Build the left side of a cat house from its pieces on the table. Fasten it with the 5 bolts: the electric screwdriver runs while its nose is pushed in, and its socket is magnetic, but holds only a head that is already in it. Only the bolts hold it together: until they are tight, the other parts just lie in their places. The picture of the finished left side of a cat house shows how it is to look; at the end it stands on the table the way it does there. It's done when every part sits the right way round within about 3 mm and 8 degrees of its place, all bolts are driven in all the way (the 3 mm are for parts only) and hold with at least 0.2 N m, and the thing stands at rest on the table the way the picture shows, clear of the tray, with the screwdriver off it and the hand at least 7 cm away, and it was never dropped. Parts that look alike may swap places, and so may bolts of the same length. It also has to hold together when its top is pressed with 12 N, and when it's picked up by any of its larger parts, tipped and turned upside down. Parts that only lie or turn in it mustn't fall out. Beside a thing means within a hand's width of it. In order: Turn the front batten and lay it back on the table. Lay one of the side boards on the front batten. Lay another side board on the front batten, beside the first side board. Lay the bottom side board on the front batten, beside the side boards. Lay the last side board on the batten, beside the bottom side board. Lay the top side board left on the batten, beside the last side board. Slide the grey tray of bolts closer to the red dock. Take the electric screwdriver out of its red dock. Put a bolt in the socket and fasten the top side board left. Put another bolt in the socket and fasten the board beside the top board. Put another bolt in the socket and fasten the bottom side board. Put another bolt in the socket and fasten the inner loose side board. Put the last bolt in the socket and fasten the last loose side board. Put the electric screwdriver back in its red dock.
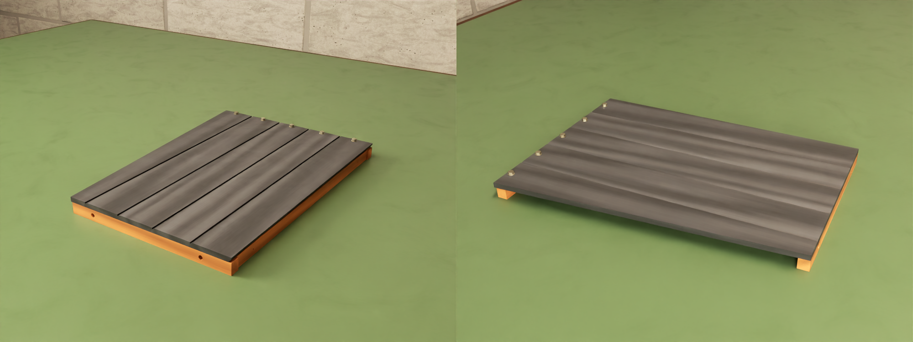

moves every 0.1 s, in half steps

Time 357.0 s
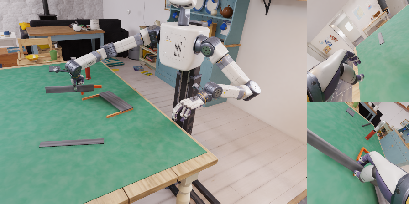C528 R378661586499600503482497598000t516542622i523557625m506557624r490543556l478542551e426604628 L539642482462590479579543544036t515478625i524428625m507428625r490460566l479461559e645626542

B483450488
B486454489
B488460491
B490466492
B492472494
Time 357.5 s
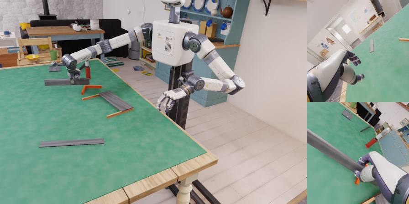C528 R362661615500600503486497599000t516542622i523557625m506557624r490543556l478542551e414604654 L519642505461590481580543541036t515478625i524428625m507428625r490460566l479461559e629626559

B494478495
B496484496
B497490498
hold
hold
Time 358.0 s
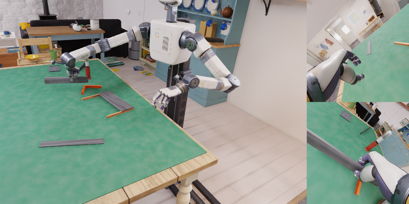C528 R359661622500600503487497599000t516542622i523557625m506557624r490543556l478542551e410604662 L514642510461590481581543540036t515478625i524428625m507428625r490460566l479461559e624626565

hold
hold
hold
hold
Rm500492496
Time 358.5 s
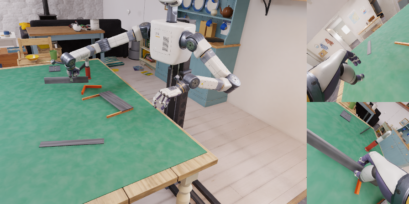C528 R359661622499600503487497599000t516542622i523557625m506557624r490543556l478542551e410604662 L515642510461590481581543540036t515478625i524428625m507428625r490460566l479461559e624626565

hold
hold
hold
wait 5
Lt500501500i500498500m499501500
Lt500508501i498490502m499509495
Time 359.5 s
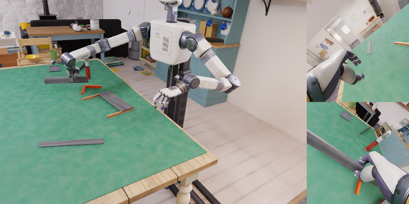C528 R359661622499600503487497599000t516542622i523557625m506557624r490543556l478542551e410604662 L515642510461590481581543540036t515479625i524427626m506428625r490460566l479461559e624626565

Lt500520501i496481501m498525477
Lt500526500i493473499m499525462
Lt500526497i495478497m499516462
Li496486497m500506476
Li498495498
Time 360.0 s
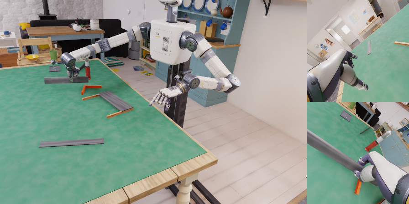C528 R359661622499600503487497599000t516542622i523557625m506557624r490543556l478542551e410604662 L515642510461590481581543540068t515509624i517397625m505456582r490460566l479461559e624626565

Li498497499m501501494
Lm501500495
hold
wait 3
Ri499489496
hold
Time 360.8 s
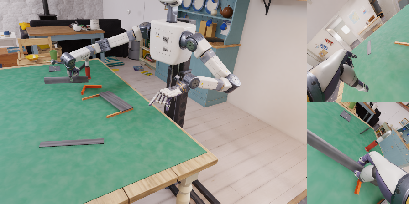C528 R359661622499600503487497599000t516542622i523557625m506557624r490543556l478542551e410604662 L515642510461590481581543540072t515512623i515395624m506457575r490460566l479461559e624626565

hold
Ri498490496
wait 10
Rt502519491
hold
hold
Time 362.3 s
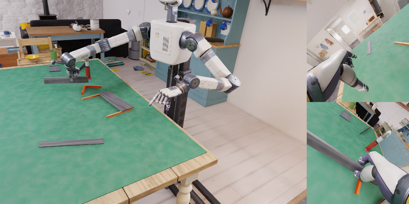C528 R359661622499600503487497599000t516542622i523557625m506557624r490543556l478542551e410604662 L515642510461590481581543540072t515512623i515395624m506457575r490460566l479461559e624626565

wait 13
Ri498489496
hold
hold
Rm500492497
hold
hold
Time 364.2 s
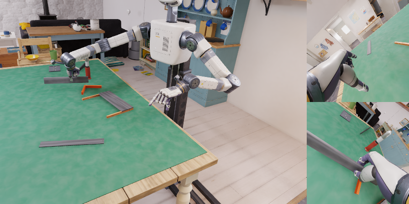C528 R359661622499600503487497599000t516542622i523557625m507557624r490543556l478542551e410604662 L515642510461590481581543540072t515512623i515395624m506457575r490460566l479461559e624626565

hold
R503498499 L497500501t500486502i499507502
R509492495499496497500e494488508 L490500509502504501500t500483500i499511502
R519484491496492494500e487476516 L477502518504508502500t500484497i500512501
R533470484491488490500e483464525 L461502529506514501500t500489491i500511496
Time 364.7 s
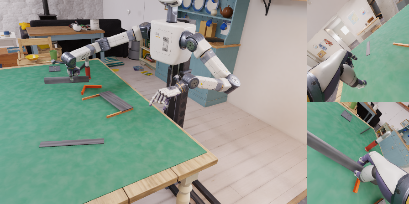C528 R361659621501600502484498599000t516542622i523557625m507557625r490543556l478542551e409602664 L512642512460590483581543539050t515496623i515406626m506457575r490460566l479461559e623626564

R550462476488484486500e481458529 L446502540508518501500t500490486i500510491
R563452470486480483500e482454532 L432504552510522502500t500497494i500510487
R571448467484476480500e484458528 L422508560513526501500t500497493i500504492
R574450464483474478500e489460521 L416506564513528501500i500503493
R577458463483474478500m499491496e489458515 L416506564514528502500t500495496i500501501m500500499r500500499
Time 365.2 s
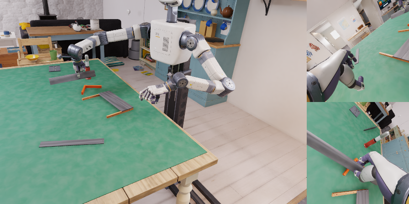C528 R377649613516598492468513594000t516542622i523557625m507557625r490543556l478542551e405592670 L496644525458591499588541526034t515487610i515419613m506457575r490460566l479461559e612630556

R579466462483474478500e492452509 L413504565514528504500t501494498i501505501m500500497r500500497l500500498
R579476462483474478500e491452505 L414506563514528504500t500501500i500501498m499500500r500501500l500500501e418534483
R577482461483472478500i498489495e496456500 L416504564512528503500m500500501r500500501l500500501
R577488461483472478500t502519491 L416506564514530504500i500498497
R580488460482472477500 L416504564514530504500t500501500
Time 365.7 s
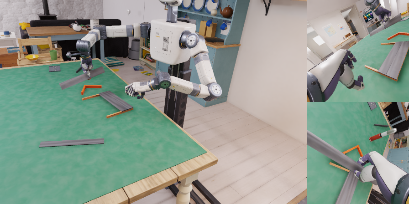C528 R395643604534593485453531583000t516542622i523557625m507557624r490543556l478542551e403582671 L476645540458589518591540510032t515486609i515421610m506457574r490460566l479461560e591637552

R579494462482474477500e501504494 L416506564512528503500
R580502460482474477500 L413506565512528503500
R580514460483472478500 L414506563513528501500
R583524459483472478500 L414506563514528502500
R580530460483472478500 L414506563514526504500
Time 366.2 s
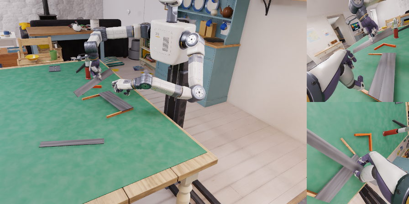C528 R419644593557581483443554562000t516542622i523557625m507557624r490543556l478542551e404585668 L453646559465585540590542490033t515486609i515420610m506456574r490460566l479461560e567640551

R570530464484476480500 L417506562512526503500
R558526471486480483500 L421504558512526503500
R542518479490486487500 L427502554510524502500
R527512488495492491500 L440502544510518502500
R513504495497496497500 L455502533506514501500
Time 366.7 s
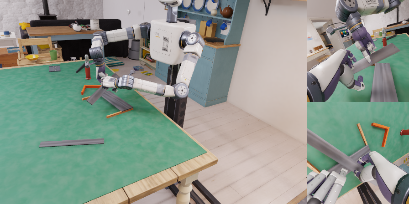C528 R433649586569571485442567547000t516542622i523557625m507557624r490543556l478542551e406591664 L434647573473579555586546476033t515486609i515420610m506456574r490460566l479461560e544639555

R504502500 L474504521504508502500
hold
hold
L501500498500500500500
hold
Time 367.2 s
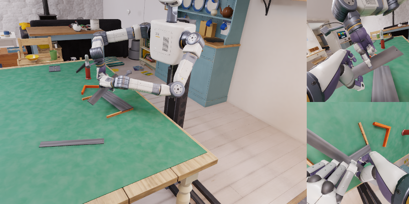C528 R433650586570570485442567546000t516542622i523557625m507557624r490543556l478542551e406592664 L431648576475578557584547474033t515486609i515420610m506456574r490460566l479461560e539638557

hold
hold
Ri498490496
hold
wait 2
Rm499491495
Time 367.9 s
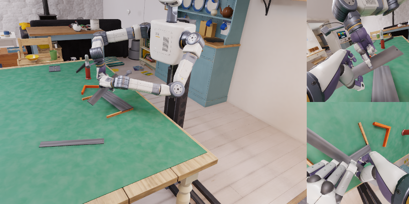C528 R433650586570570485442567546000t516542622i523557625m507557624r490543556l478542551e406592664 L431648576475578558584547473033t515486609i515420610m506456574r490460566l479461560e539638557

hold
hold
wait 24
Rm499492496
hold
hold
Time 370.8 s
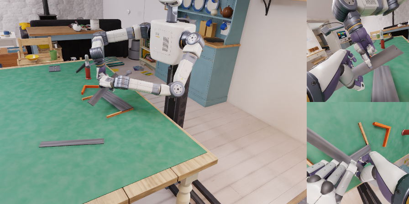C528 R433650586570570485442567546000t516542622i523557625m505557624r490543556l478542551e406592664 L431648576475578558584547473033t515486609i515420610m506456574r490460566l479461560e539638557

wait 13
Rt501519491
hold
hold
hold
hold
hold
hold
hold
L499500502
L497504503501500498500
L494510504
L491516507500498496500
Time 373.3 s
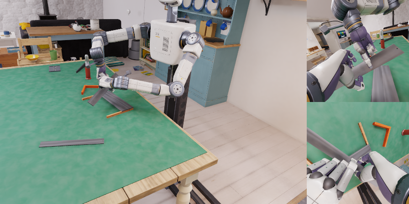C528 R433650586570570485442567546000t516542622i523557625m505557624r490543556l478542551e406592664 L430649576476578558585546474033t515486609i515420610m506456574r490460566l479461560e539638557

L490520509500498496500
L490518509
L493514506
L496510505
hold
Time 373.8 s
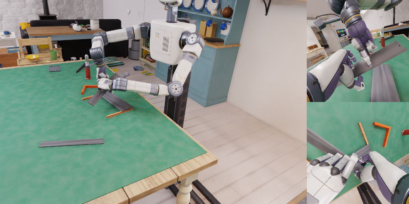C528 R433650586570570485442567546000t516542622i523557625m505557624r490543556l478542551e406592664 L428653578477578558586544474033t515486609i515420610m506456574r490460566l479461560e537639559

L499502502
hold
hold
Ri498489496
hold
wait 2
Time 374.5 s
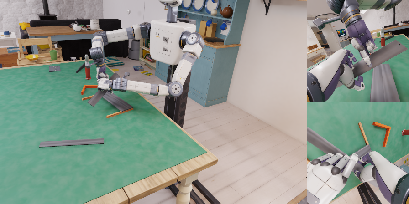C528 R433650586570570485442567546000t516542622i522558625m505557624r490543556l478542551e406592664 L428653578477578558586544474033t515486609i515420610m506456574r490460566l479461560e537639559

hold
hold
hold
hold
Rt501518491
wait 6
Rt500518492
hold
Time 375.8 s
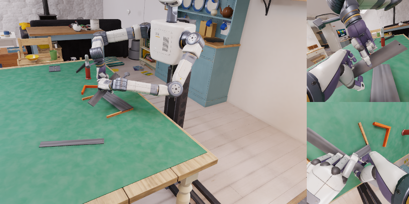C528 R433650586570570485442567546000t516542622i522558625m505556624r490543556l478542551e406592664 L428653578477578558586544474033t515486609i515420610m506456574r490460566l479461560e537639559

hold
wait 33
Ri499488495
hold
hold
L500500500503500499500
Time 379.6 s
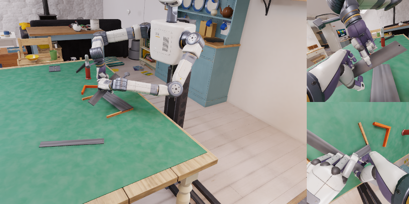C528 R433650586570570485442567546000t515542622i523557625m505556624r490543556l478542551e406592664 L428653578477578558586544474033t515486609i515420610m506456574r490460566l479461560e537639559

Ri498489496 L499502502
L498504504505500498500
L498506506507500499500
hold
L499502502
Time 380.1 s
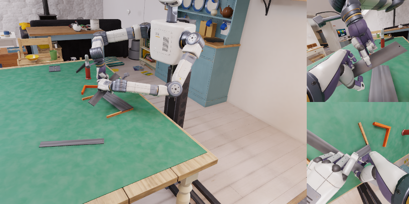C528 R433650586570570485442567546000t515542622i523557625m505556624r490543556l478542551e406592664 L428653579478576561586544476033t515486609i515420610m506456574r490460566l479461560e536639560

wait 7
Lt501496498i501505498
Lt501495499i500501500
Lt500496499i500503499m500500499r500500499l500500499
Lt500495499i500504499m500500497r500500497l501500497
Lt500495499i501506498
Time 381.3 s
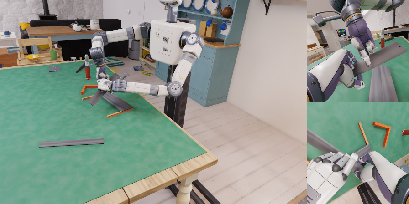C528 R433650586570570485442567546000t515542622i523557625m505556624r490543556l478542551e406592664 L428653579478576561586545476027t516482608i516423609m506456573r490460565l479461559e536639560

Lm500500497r500500497
Ri498488495m501493497 Lt501496498i501504498m500500497r500500497l500500497
Lm500500497
Lt501496498i500503499m500500497r500499497
Ri499488495 Ll500499499
